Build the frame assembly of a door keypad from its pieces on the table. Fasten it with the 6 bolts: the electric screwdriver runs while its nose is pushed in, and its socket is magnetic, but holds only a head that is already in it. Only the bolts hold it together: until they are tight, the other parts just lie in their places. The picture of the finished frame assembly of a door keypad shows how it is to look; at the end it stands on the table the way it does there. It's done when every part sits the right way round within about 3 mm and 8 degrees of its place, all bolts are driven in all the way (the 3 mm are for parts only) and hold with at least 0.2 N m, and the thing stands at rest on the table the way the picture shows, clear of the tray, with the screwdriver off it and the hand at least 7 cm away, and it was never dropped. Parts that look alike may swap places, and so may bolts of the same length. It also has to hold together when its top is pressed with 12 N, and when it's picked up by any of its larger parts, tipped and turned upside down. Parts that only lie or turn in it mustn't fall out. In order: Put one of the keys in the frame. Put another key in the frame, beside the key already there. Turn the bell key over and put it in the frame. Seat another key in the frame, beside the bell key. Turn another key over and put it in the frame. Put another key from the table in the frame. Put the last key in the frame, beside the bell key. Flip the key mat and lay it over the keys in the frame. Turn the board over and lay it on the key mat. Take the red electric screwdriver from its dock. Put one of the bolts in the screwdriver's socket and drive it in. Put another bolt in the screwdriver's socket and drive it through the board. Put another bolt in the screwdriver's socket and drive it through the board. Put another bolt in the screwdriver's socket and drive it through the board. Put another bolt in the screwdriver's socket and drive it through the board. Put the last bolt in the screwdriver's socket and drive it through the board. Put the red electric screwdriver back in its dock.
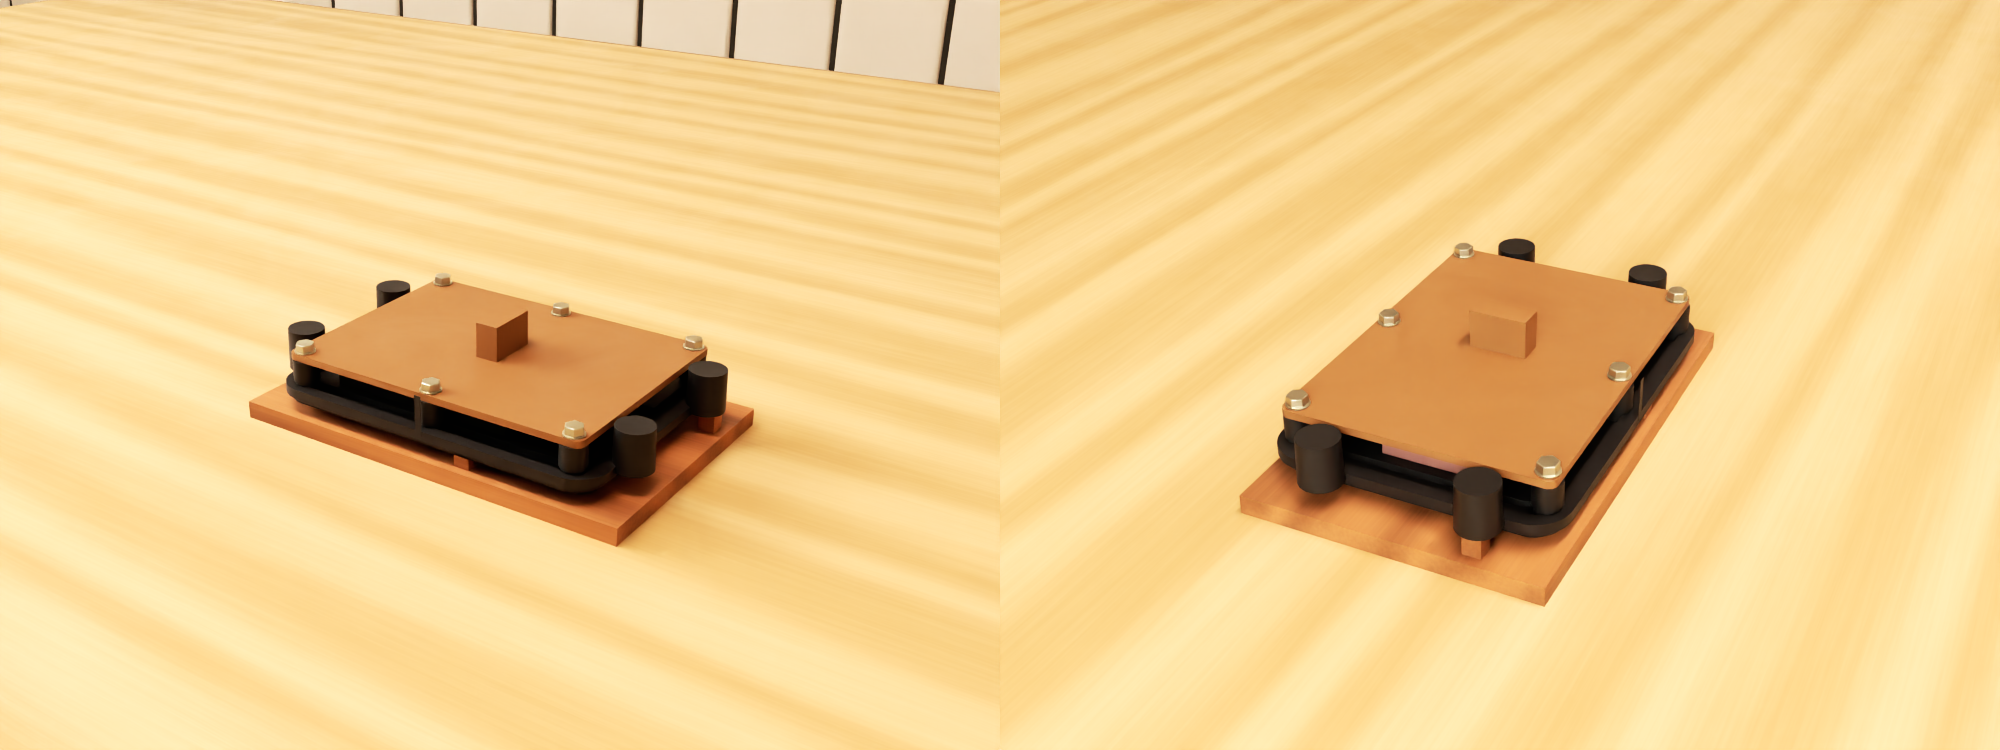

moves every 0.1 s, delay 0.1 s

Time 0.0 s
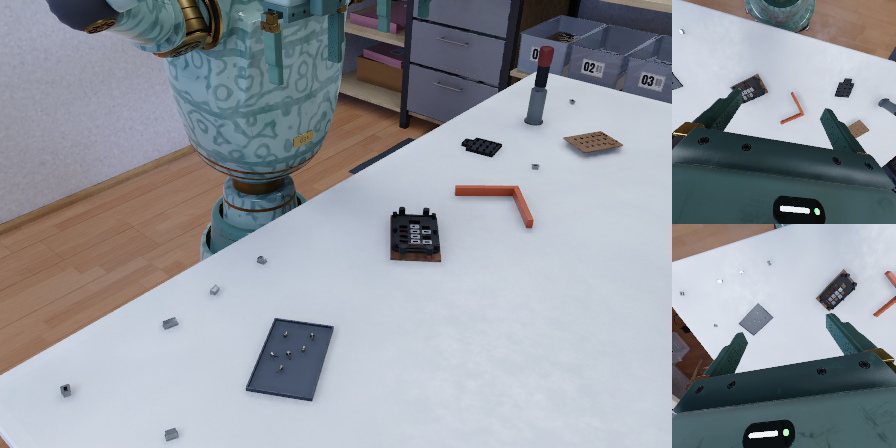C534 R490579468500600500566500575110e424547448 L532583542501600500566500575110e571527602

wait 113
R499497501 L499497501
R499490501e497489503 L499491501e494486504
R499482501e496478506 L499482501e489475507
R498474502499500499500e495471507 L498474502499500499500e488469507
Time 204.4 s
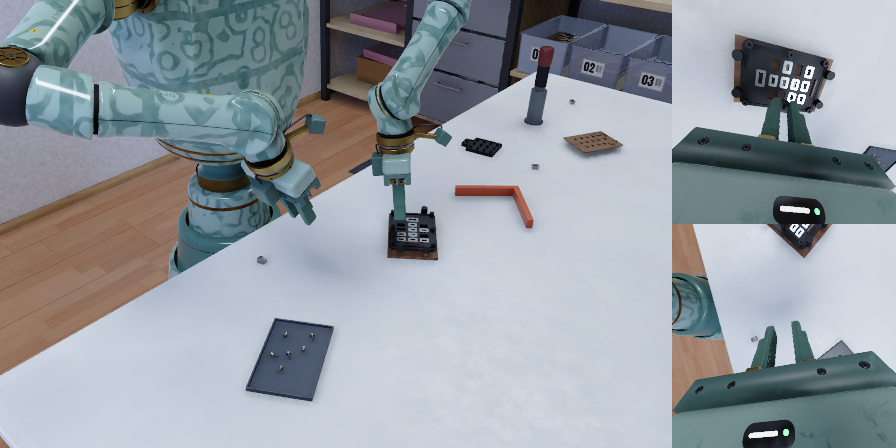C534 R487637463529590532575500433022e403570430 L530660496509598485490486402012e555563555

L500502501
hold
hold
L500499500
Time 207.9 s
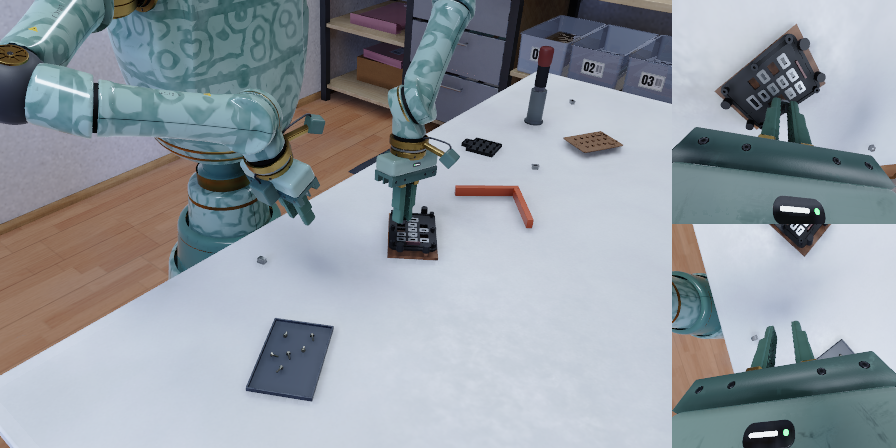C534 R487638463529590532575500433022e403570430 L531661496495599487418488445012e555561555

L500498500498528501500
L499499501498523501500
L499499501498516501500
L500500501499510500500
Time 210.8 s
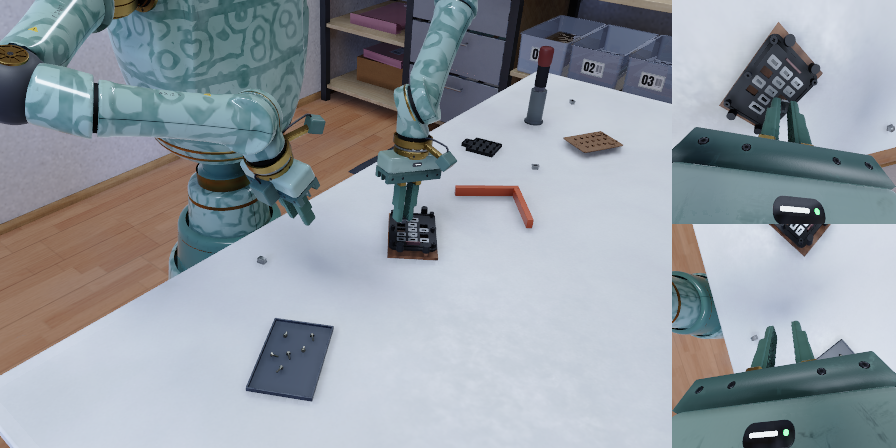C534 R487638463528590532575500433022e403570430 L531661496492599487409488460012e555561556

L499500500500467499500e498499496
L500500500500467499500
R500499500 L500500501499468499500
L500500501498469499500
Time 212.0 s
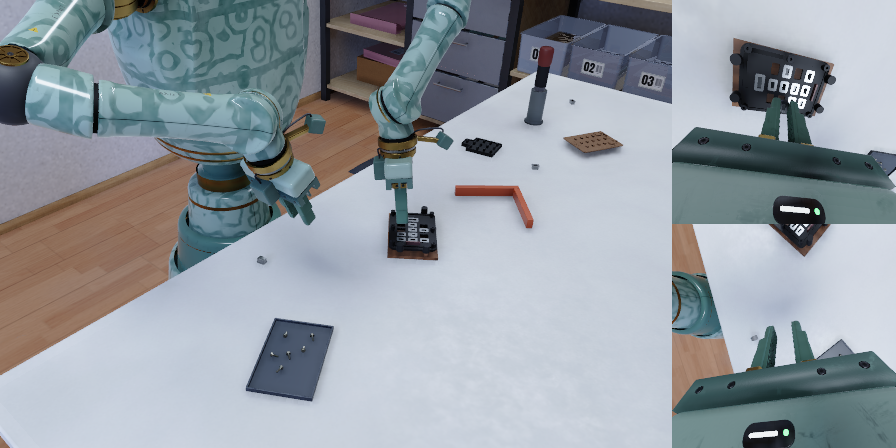C534 R487637463529590532575500433022e403570430 L531661496510598485490486401012e555564555

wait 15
L499500501
L499501501
L500502501
L501503500
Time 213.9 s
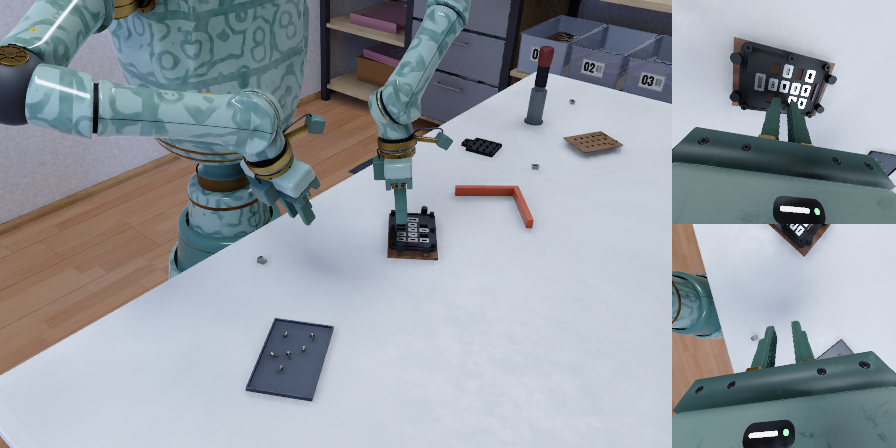C534 R487637463529590532575500433022e403570430 L531661496510598485490486401012e555564555

L500504501
L500504501
L500504500
L500503500
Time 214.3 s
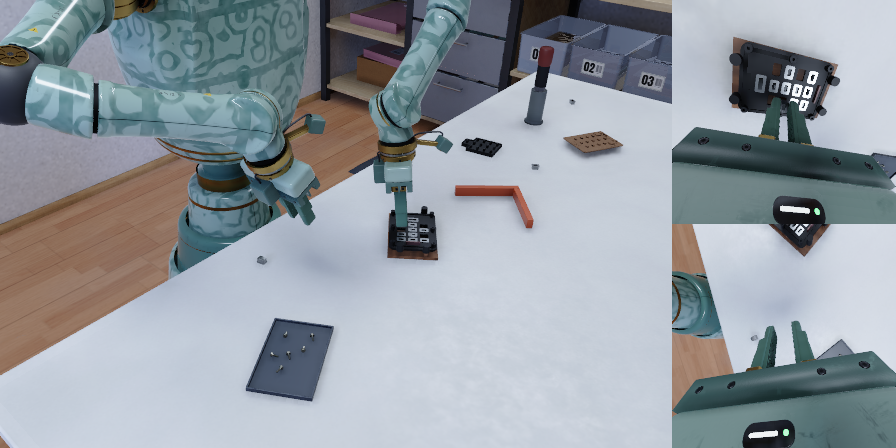C534 R487637463529590532575500433022e403570430 L531663496510598485490486401012e554566555

L500503501
L500503501
L500503501e499500498
L499503500
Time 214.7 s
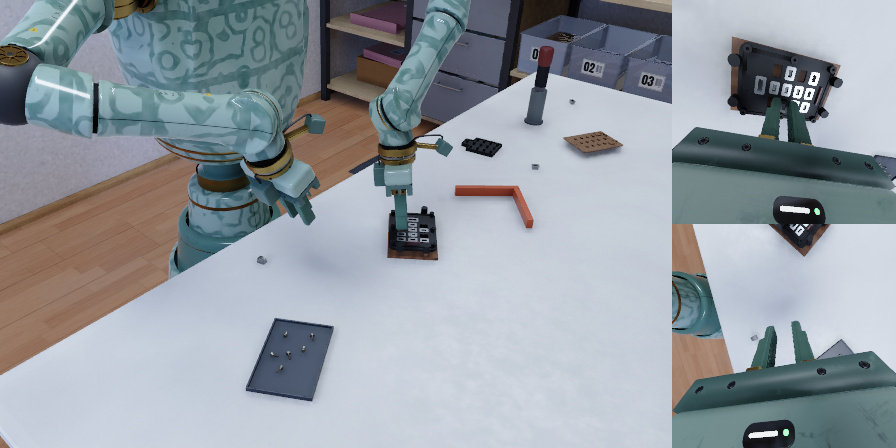C534 R487637463529590532575500433022e403570430 L531665496510598485490486401012e554567555

hold
L500499500
L500499501
hold
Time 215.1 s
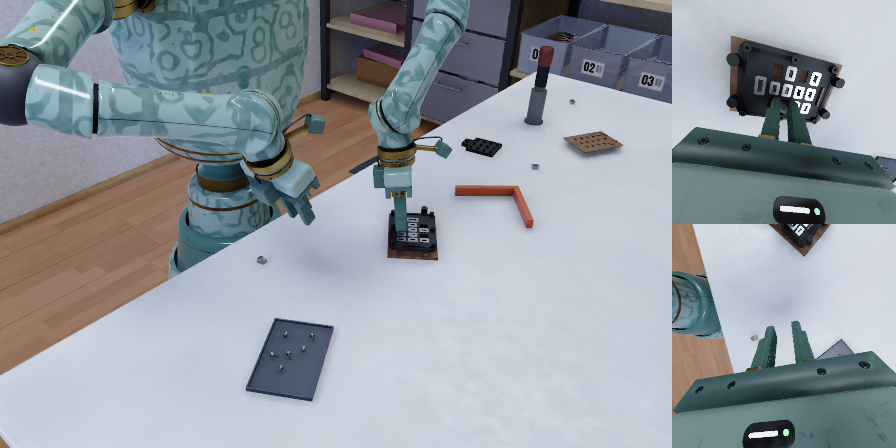C534 R487637463529590532575500433022e403570430 L531665496510598485490486401012e554567554

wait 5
L499500500
L499500501
L498500501
L498500502500500501500
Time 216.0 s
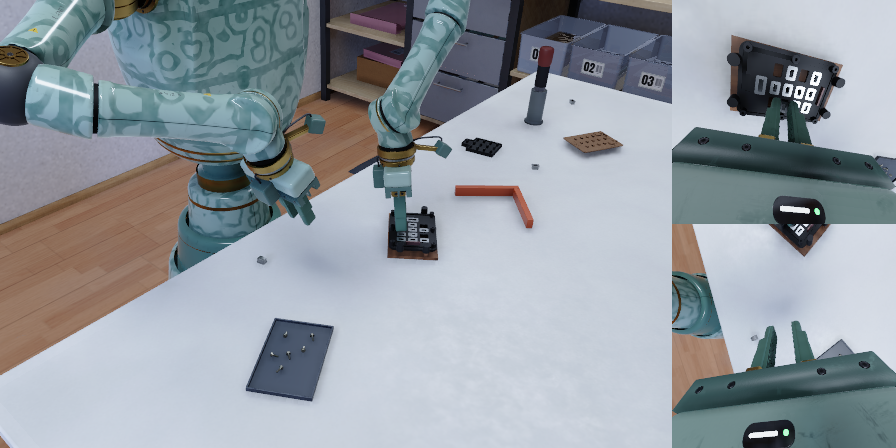C534 R487637463529590532575500433022e403570430 L531666496510598485490486401012e554567554

L498500502502500502500
L499501501505500503500
L500501500507500504500
L500501500507500504500
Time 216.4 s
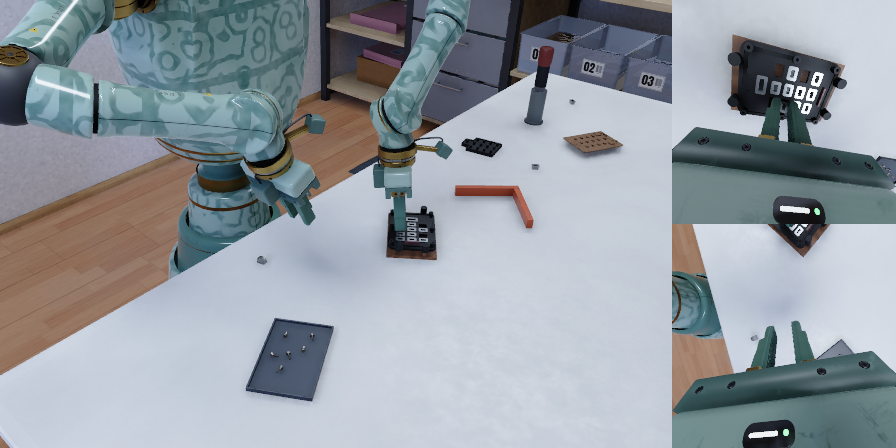C534 R487637463529590532575500433022e403570430 L531666497507599489491489401012e553567554

L501500500507500504500
L500499499506500504500
L500499499
hold
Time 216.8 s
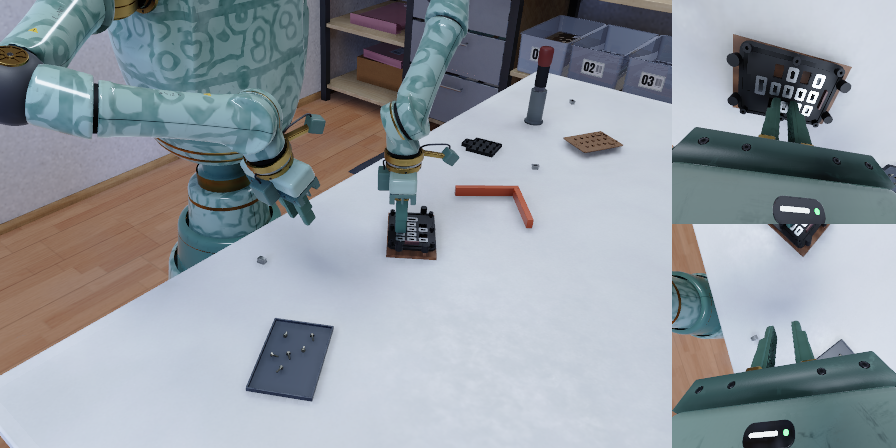C534 R487637463529590532575500433022e403570430 L531666496502600498491498400012e552568551

L500499500500500500500
hold
hold
L500500500
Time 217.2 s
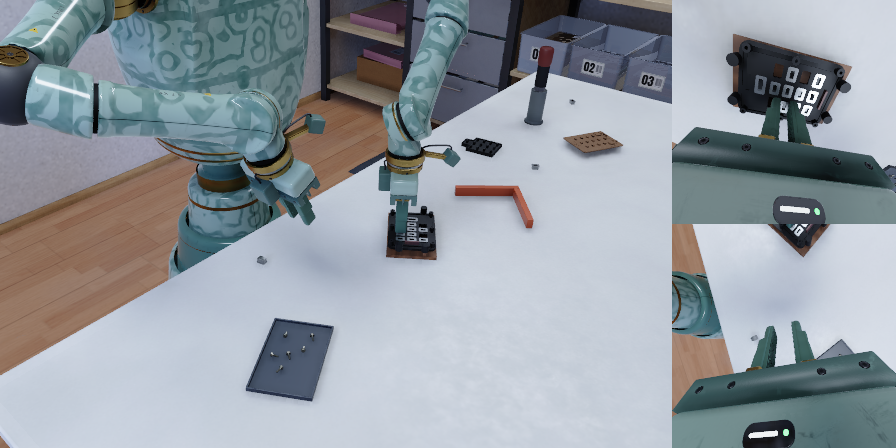C534 R487637463529590532575500433022e403570430 L531666496500600500491500400012e551568551

L500500500500500500515
L500500500500500500505
hold
hold
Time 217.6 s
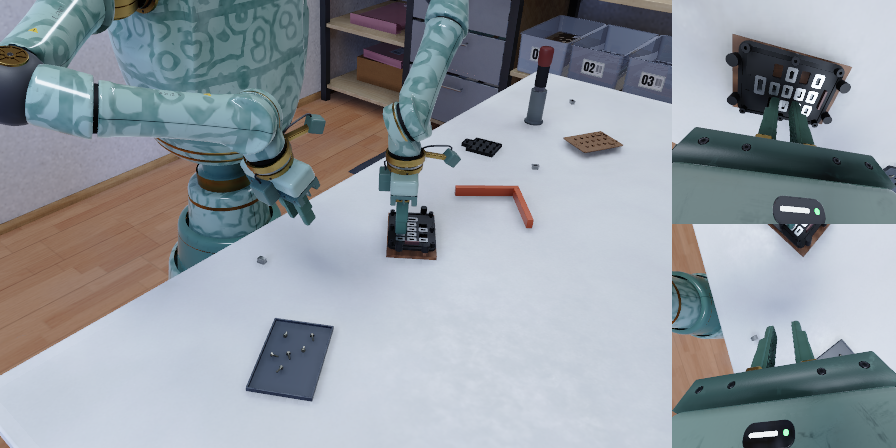C534 R487637463529590532575500433022e403570430 L531666496500600500491500400017e551568551

L500498501
L500495501
L500491500
L500485500
L500483500
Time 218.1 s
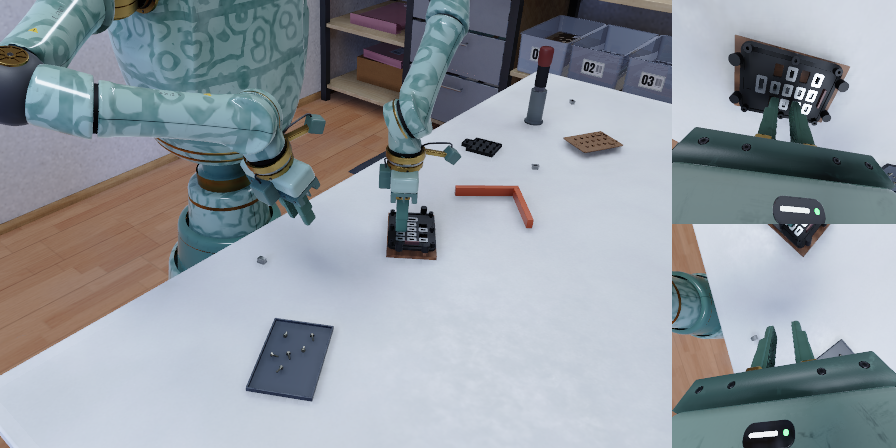C534 R487637463528590532575500433022e403570430 L531664496500600500491500400017e552567551

L500485501
L500490501
hold
hold
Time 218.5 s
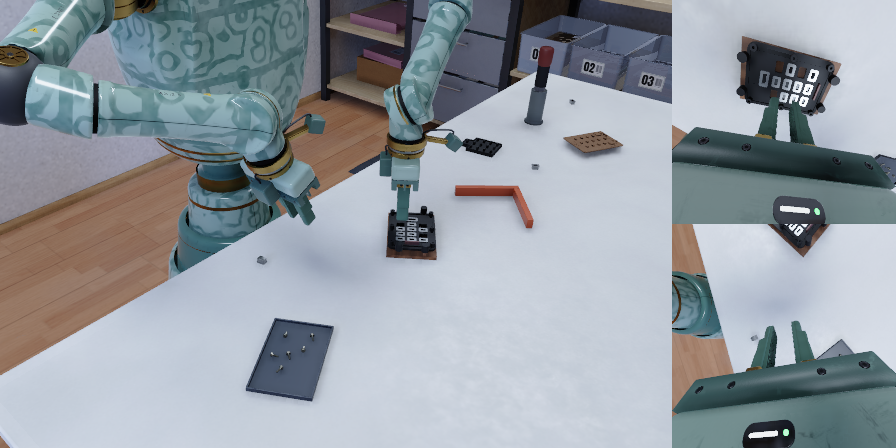C534 R487637463529590532575500433022e403570430 L531658496500600500491500400017e553563552

hold
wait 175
L500499500500501500484
L501499501499503501500
L502499502498507502500
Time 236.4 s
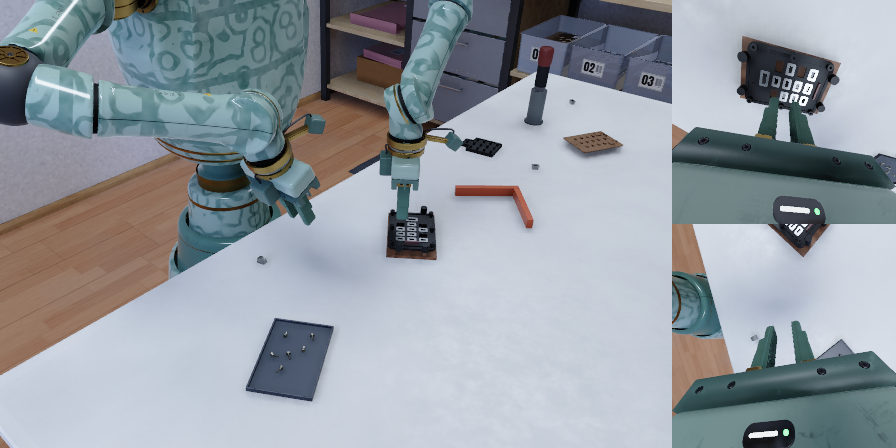C534 R487637463529590532575500433022e403570430 L531658496500600500491500400012e553563552

L503499503496514504500
L505498504494520506500
L506497505492526507500
L507497505490530507500
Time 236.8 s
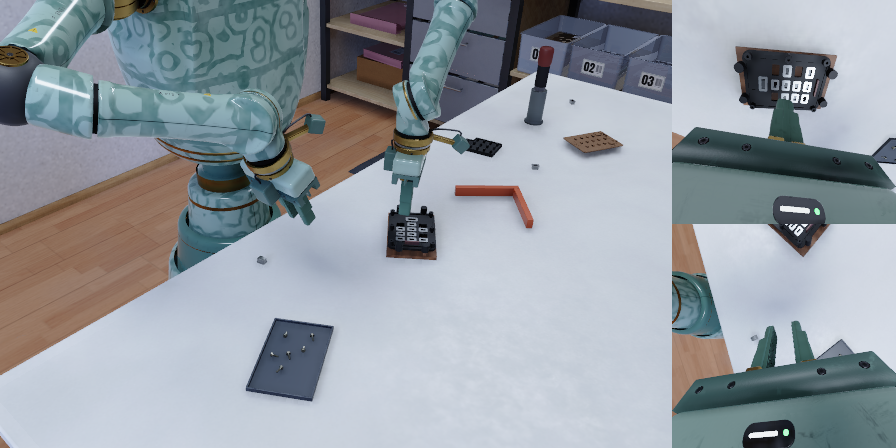C534 R487637463529590532575500433022e403570430 L532658497494600495472494404000e556563557

L508498505488531506500
L508498506486531506500
L508498507485531505500
L508498506484531504500
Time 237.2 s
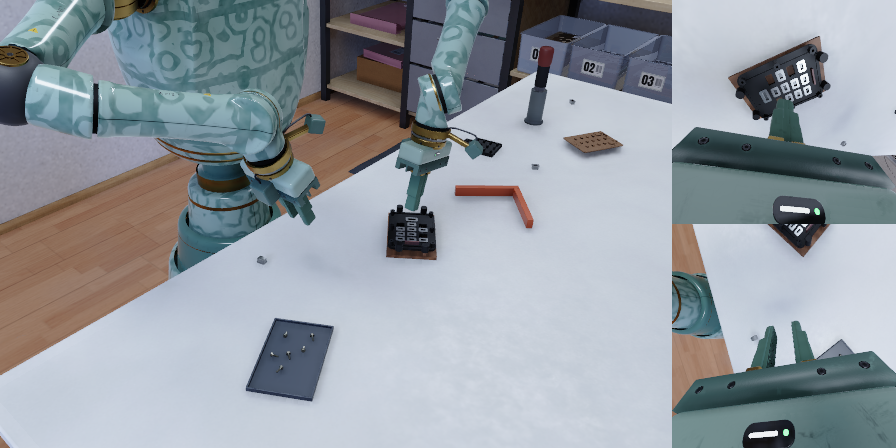C534 R487637463529590532575500433022e403570430 L535657499482597485439478424000e561565568

R501500501 L507498506483531503500
R503501502500502501494 L508497505482530502500
R508504507500507504500 L508497505481529501500
R514507513500512508500 L509498505480528500500
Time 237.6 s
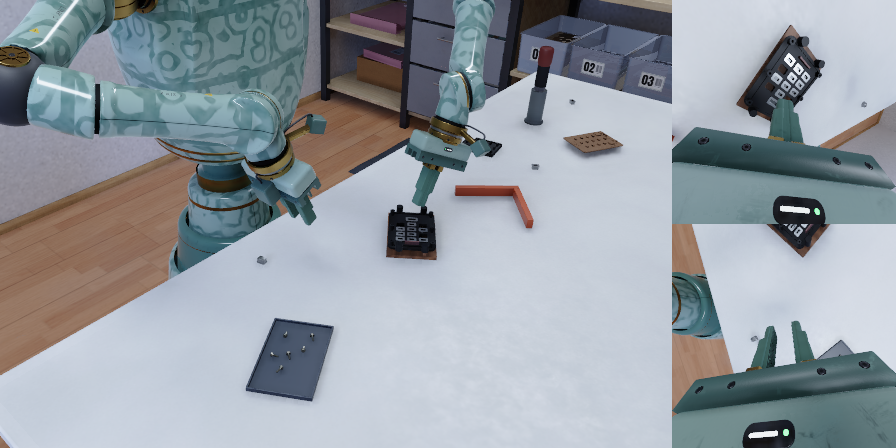C534 R488638463528590532574500433018e404570430 L539656502466590473413459472000e564570580

R524511521499518511500 L508498506479528499500
R532514528498523514500 L508498506478527499500
R536515532497527515500 L507497506476526498500
R538515533496529514500 L507497506475525497500
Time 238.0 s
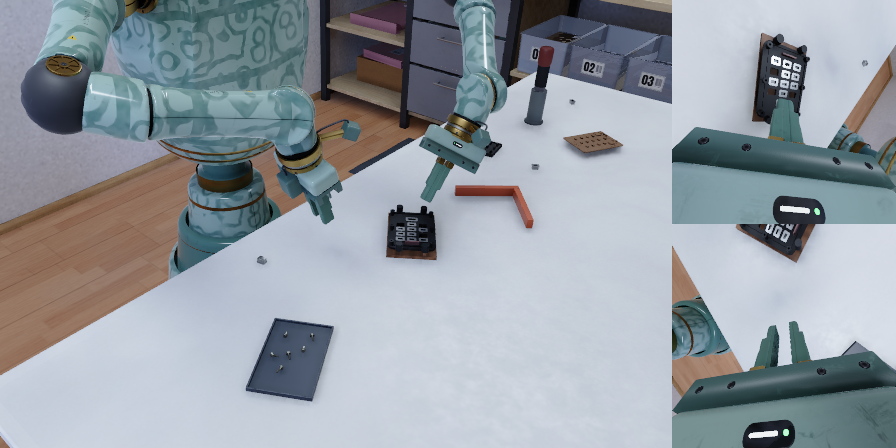C534 R497642472521595525554510417016e421574431 L543655504453581463412459522000e564577589

R539515533495530513500 L507497505475524496500
R538516533494531513500 L507498505475523496500
R537516531493530512500 L505500503476520496500
R534516529493528510500 L502502501479516496500
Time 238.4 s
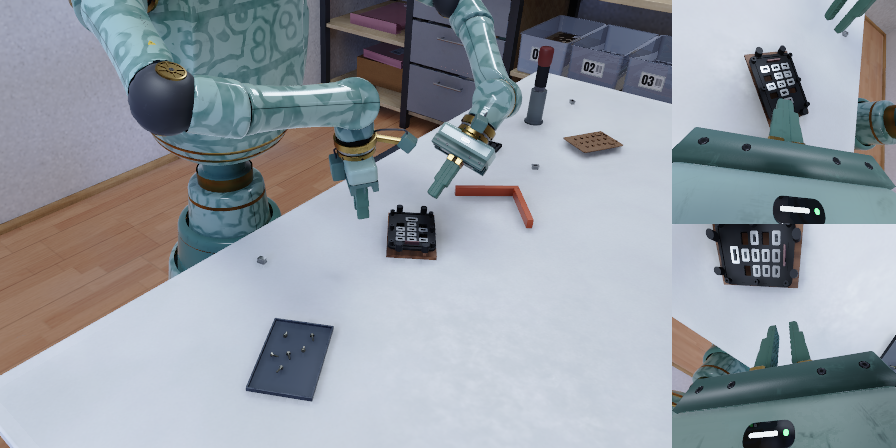C534 R514650485508599512511511401016e449579443 L546654507442568455425479563000e562584595

R527517524494523507500 L496506497484511496500
R519518518495517504500 L491511493490507497500
R511517511497511502500 L489515492495504499500
R505515505498505501500 L489515492
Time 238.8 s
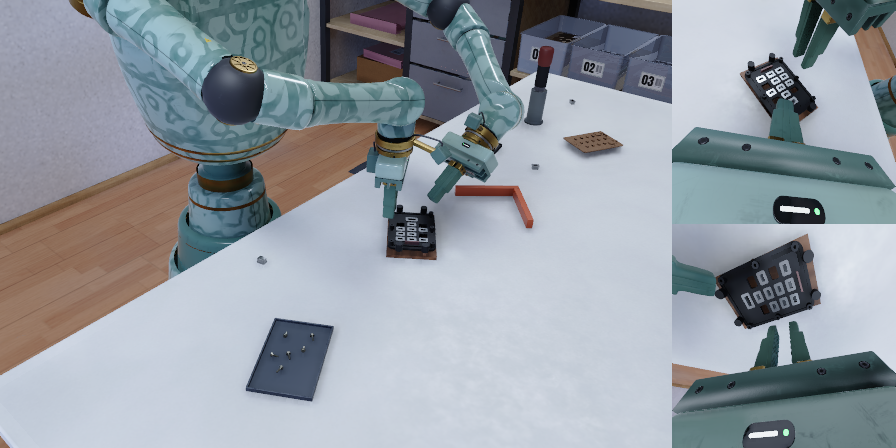C534 R525656495499600503478503402016e466583460 L546656506437560450437498577000e560590594

R501511501 L492513494
R499507500 L494510496
R499504500 L497506497
L499504499
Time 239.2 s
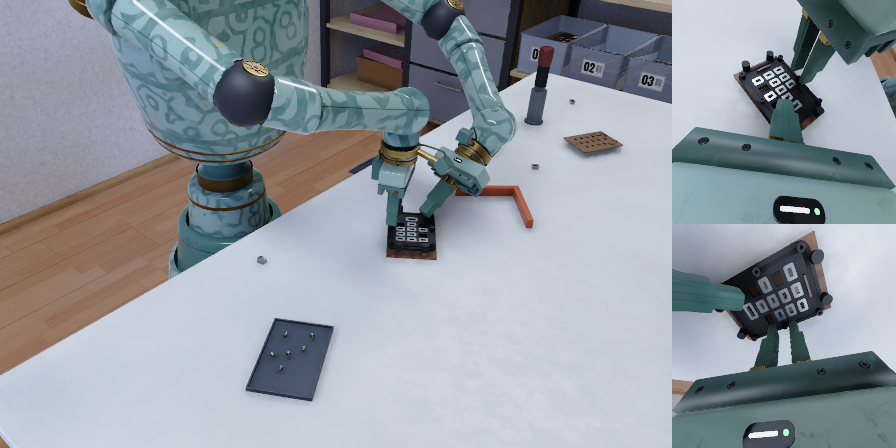C534 R527662497497600501471500404016e468586464 L542663503436559450439500579000e557595590

hold
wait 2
R500499500
hold
hold
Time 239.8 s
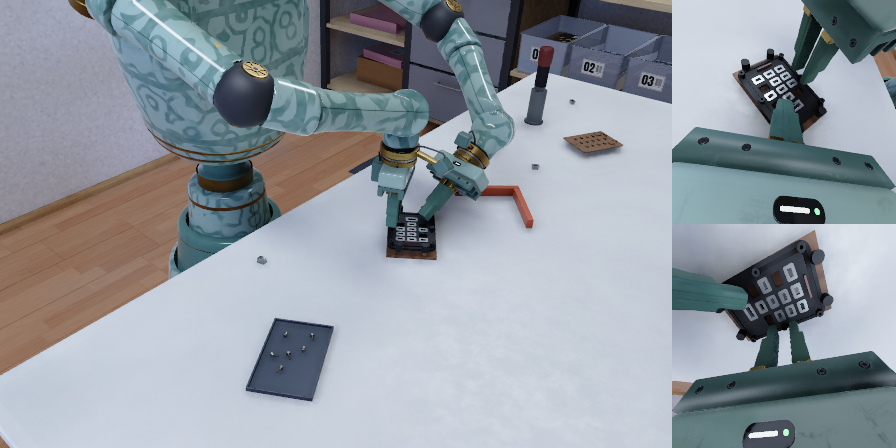C534 R528663497497600501472500404016e468586464 L542664503436559450438500579000e557595590

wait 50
L499501500
L499503500
L499504500
L500504500
L500504500
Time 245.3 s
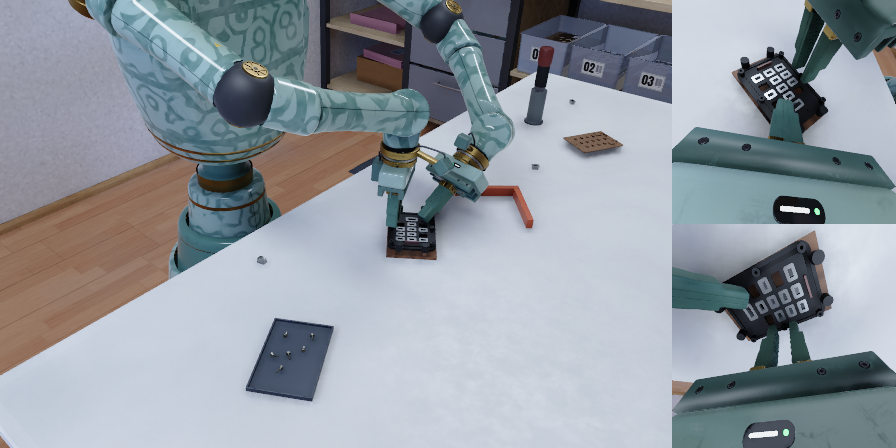C534 R528663497497600501472500404016e468586464 L542665503436559450438500579000e556596589

hold
hold
L499503501
hold
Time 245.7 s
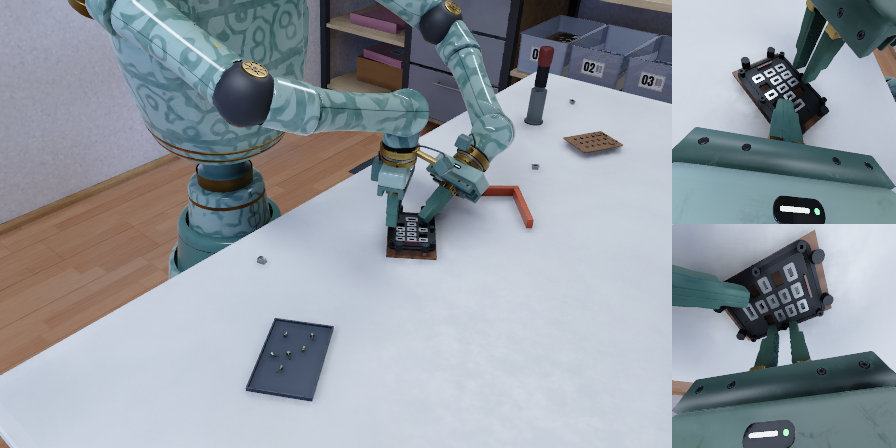C534 R527663497498600501472500404016e468586464 L542665502436558450438500579000e556596589

hold
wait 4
Le497505502
hold
L500502501
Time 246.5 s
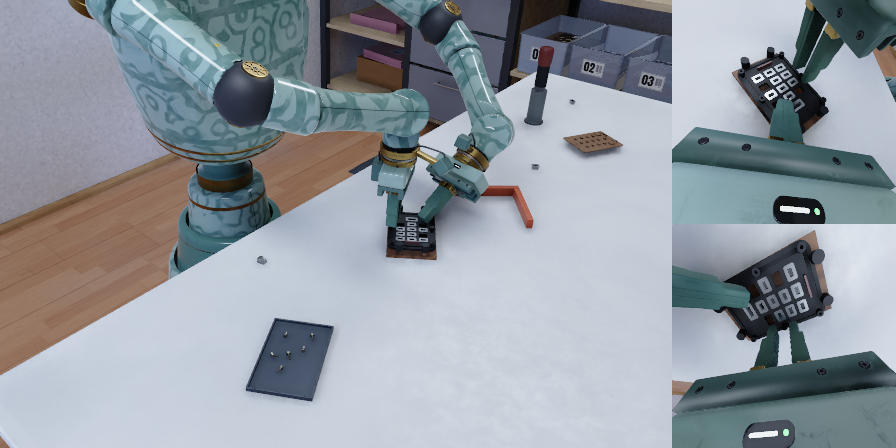C534 R528663497497600501472500404016e468586464 L542665503436558450438500579000e556597589

hold
hold
hold
hold
L499503500
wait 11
R499501500
R499502500
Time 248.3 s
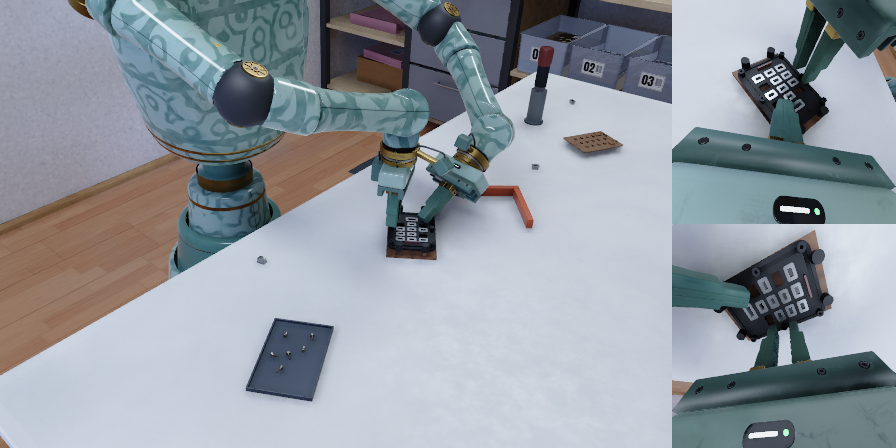C534 R527663497498600501472500404016e468586464 L542665502436558450438500579000e556597589

R499502500
R500503501
R499504501
R499504501
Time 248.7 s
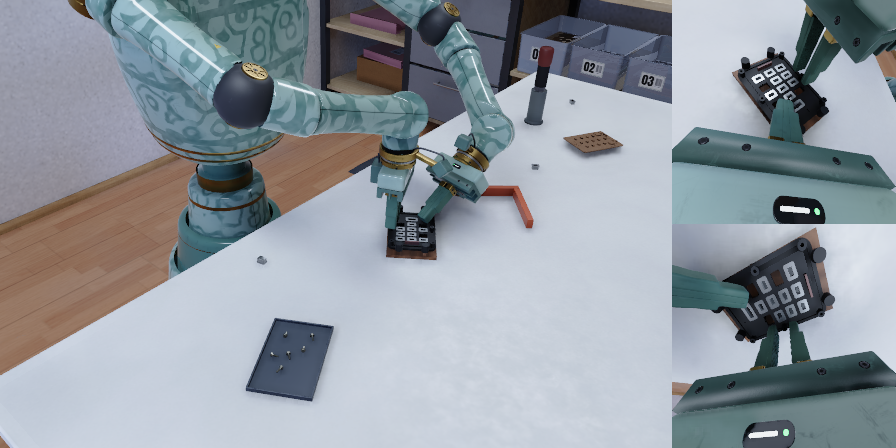C534 R527664498497600501472500404016e468587464 L542665502436558450438500579000e556597589

R500504500
R500503500
R499502500
R499502500
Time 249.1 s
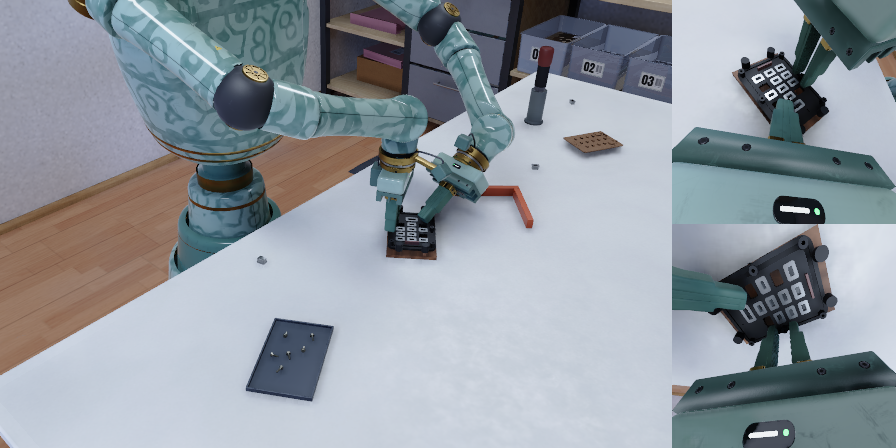C534 R527665498497600501471500404016e468588465 L542665502436558450438500579000e556597589

R500502500
hold
R501501500
hold
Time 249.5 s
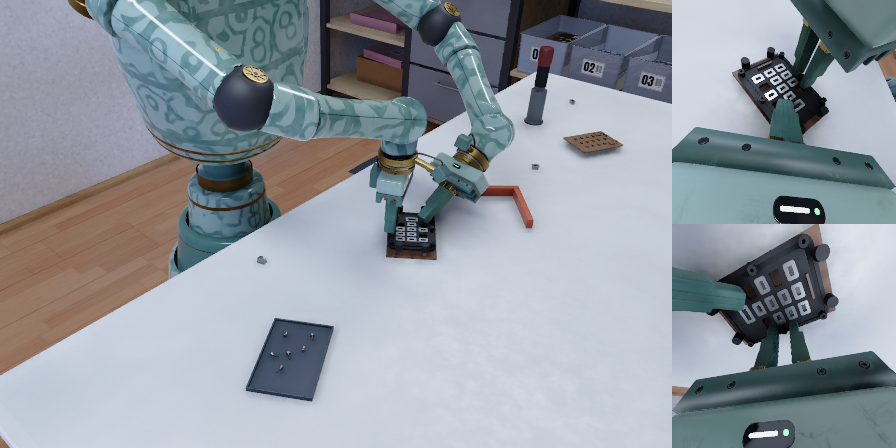C534 R527666498497600501472500404016e468588465 L542665502436558450438500579000e556597589

R500501500
R500500500
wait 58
R501500500
hold
R502500500
hold
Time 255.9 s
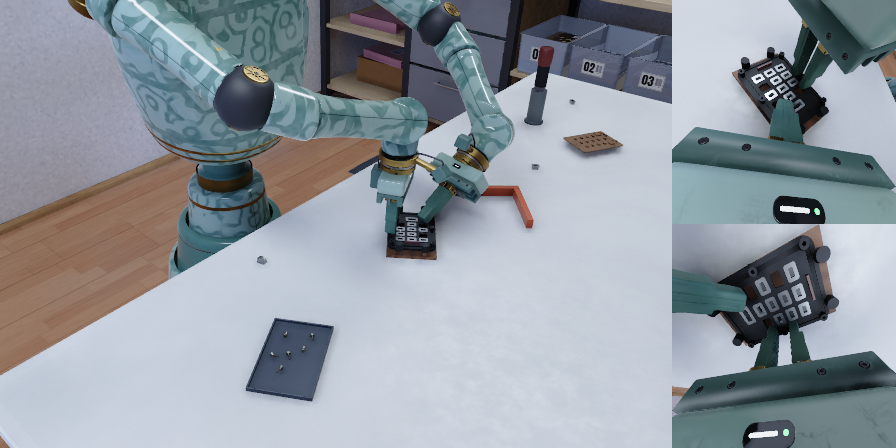C534 R527666498497600501472500404016e468588465 L542665502436558450438500579000e556597589

R501501499
hold
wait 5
Re503494501
hold
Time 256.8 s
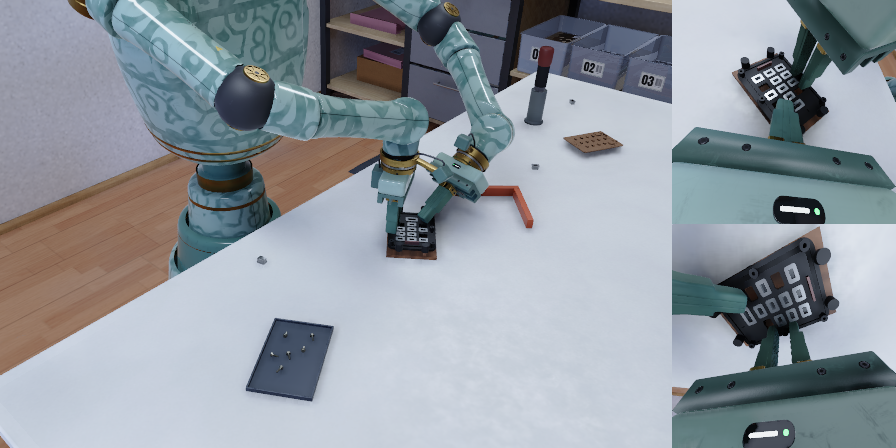C534 R528666497497600501472500404016e468588466 L542665503436558450438500579000e556597589

hold
hold
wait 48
R500501500500500500497
hold
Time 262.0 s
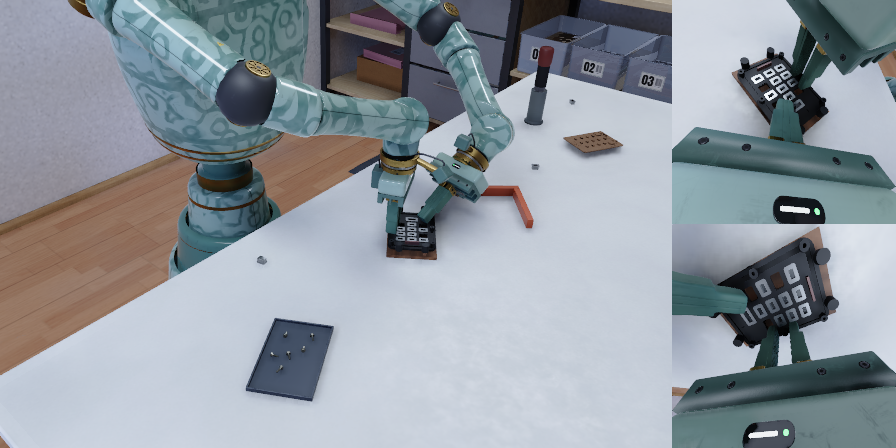C534 R528666497497600501471500404016e469587466 L542665502436558450438500579000e555597589

R500500500
hold
R500500500500500501496
hold
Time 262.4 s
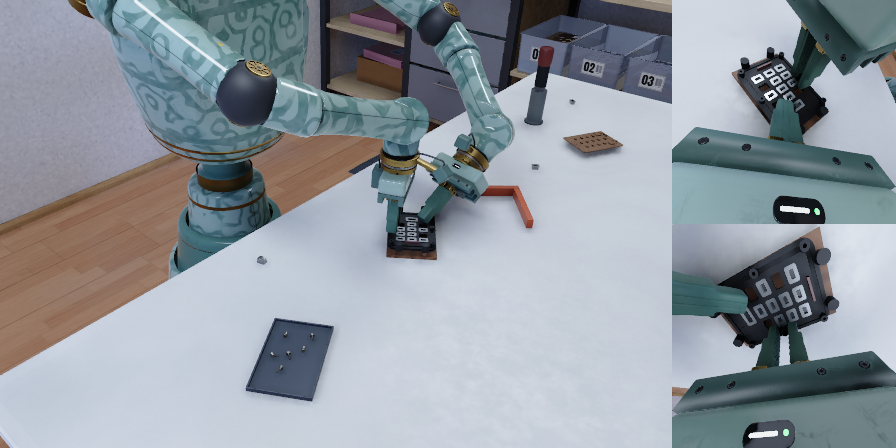C534 R528666498497600501472500404011e469587466 L542665502436558450438500579000e555597589

R500501499500500500500
hold
R500501499500500500497
hold
R500500500
hold
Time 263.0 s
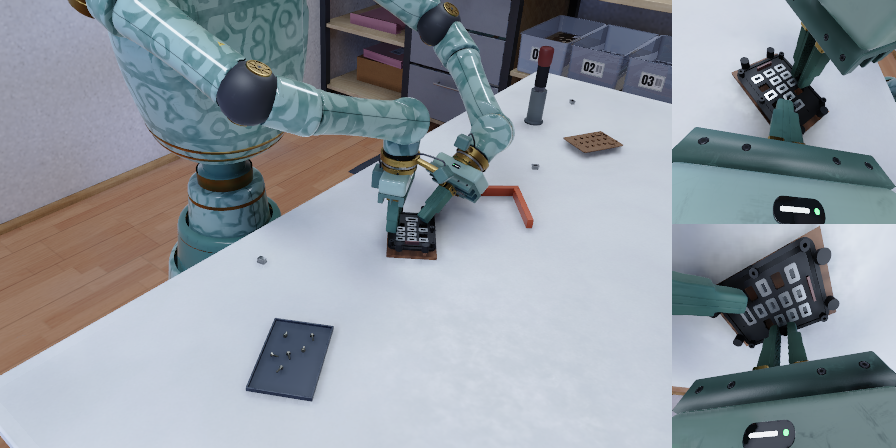C534 R528666498497600501472500404011e469587466 L542665502436558450438500579000e555597589

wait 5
Re503494498
hold
hold
L500502501
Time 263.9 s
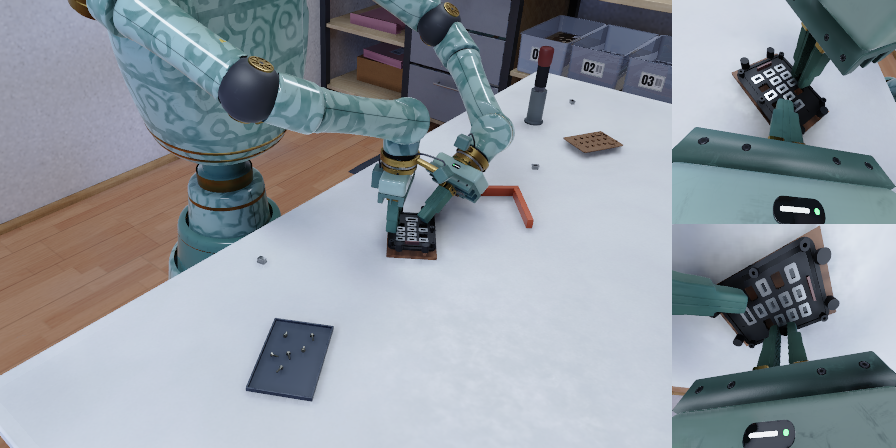C534 R528666498497600501472500404011e470585465 L542665502436558450438500579000e556597589

hold
L500503501
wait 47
R500500499
hold
R500499500
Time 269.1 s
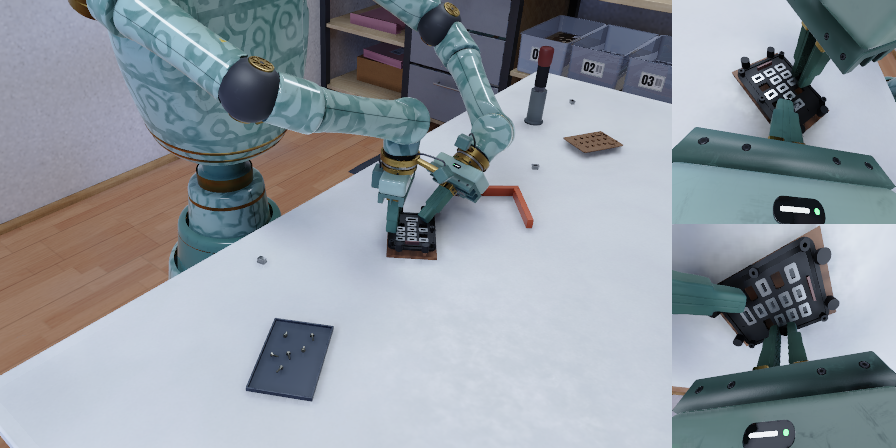C534 R528666497497600501472500404011e470585465 L542665503436558450438500579000e556597589

R500497500
R501496500
R500500500
hold
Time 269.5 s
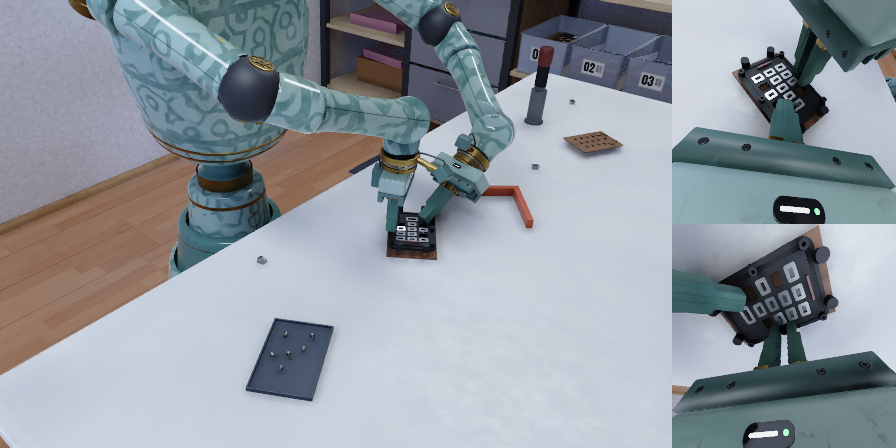C534 R527666497496600501472500404010e470585465 L542665503436558450438500579000e556597589

hold
hold
hold
hold
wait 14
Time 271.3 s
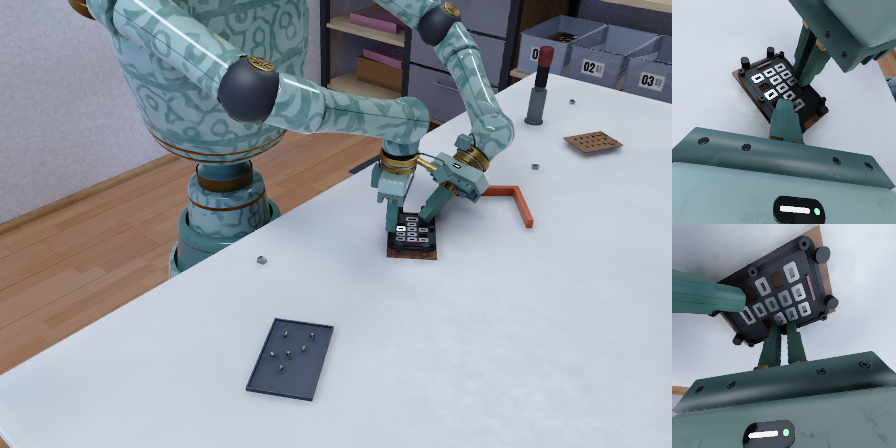C534 R527666497497600501472500404010e470585465 L542665503436558450438500579000e556597589

hold
hold
hold
hold
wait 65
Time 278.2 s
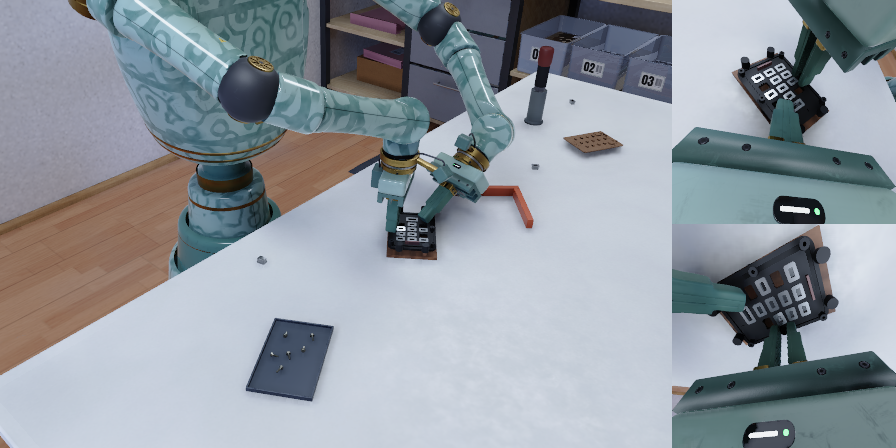C534 R527666497497600501472500404010e470585465 L542665503436558450438500579000e556597589

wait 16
R500500500500500500506
hold
hold
hold
hold
hold
R500500501500499500500
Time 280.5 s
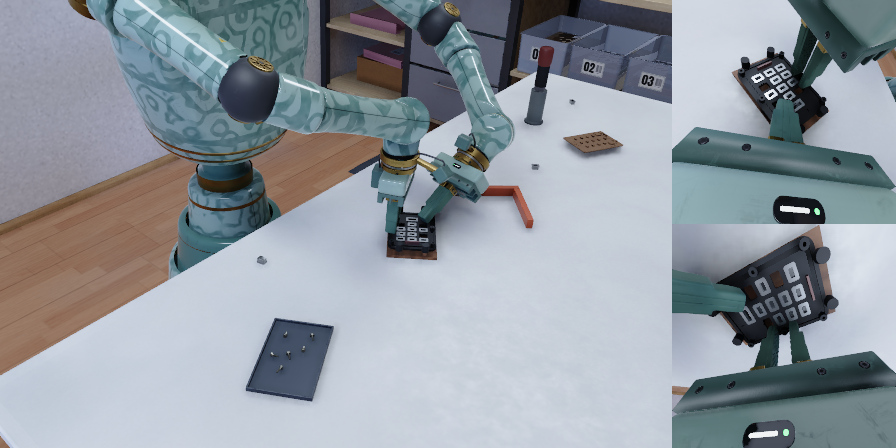C534 R527666497497600501472500404016e470585465 L542665503436558450438500579000e556597589

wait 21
R500501500
hold
R499501500
hold
R500501500
R500500500
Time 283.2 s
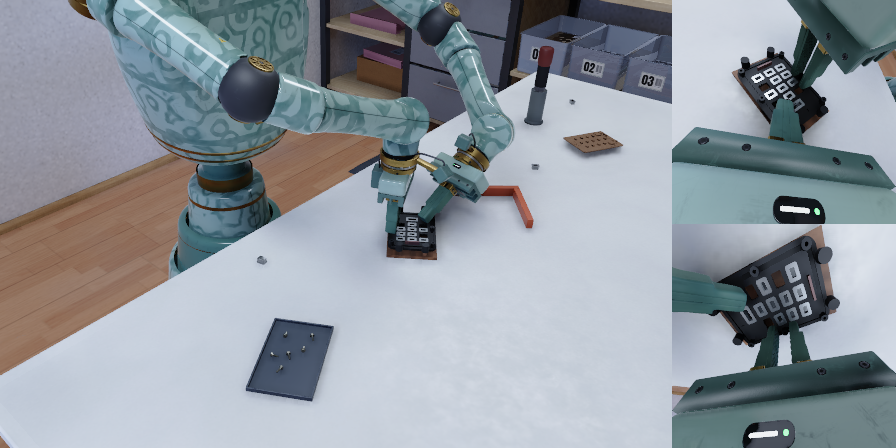C534 R527666498497600501473500404016e470585465 L542665503436558450438500579000e556597589

hold
R501500499
hold
hold
hold
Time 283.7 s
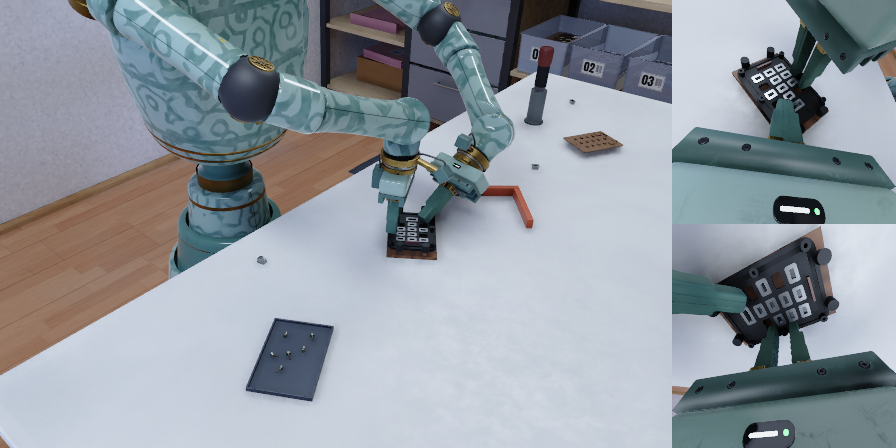C534 R528666497497600501473500404016e470585465 L542665503436558450438500579000e556597589

hold
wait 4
Re503494500
hold
hold
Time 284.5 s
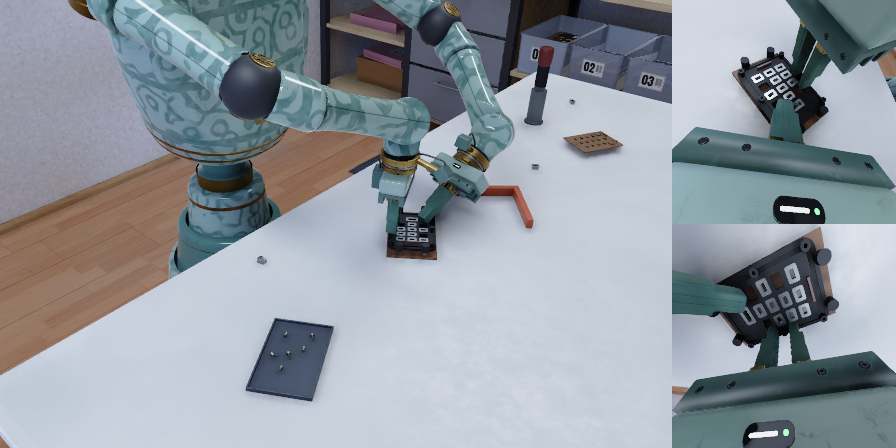C534 R528666497497600501473500404016e470584465 L542665503436558450438500579000e556597589

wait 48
L499502500
hold
L499501501
L500500501
hold
